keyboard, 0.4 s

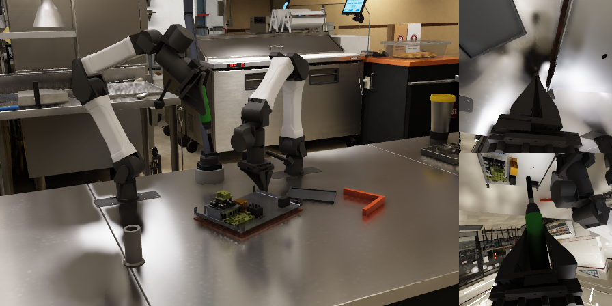R -77 257 1395, 73 66 -17, 26 -5 96, 30. L 102 535 1482, 0 100 1, -78 0 -62, 1. Camera 1307, 0 26 96, 100 2 0

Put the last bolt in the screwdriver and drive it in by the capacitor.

R> x10 L> r10 x1
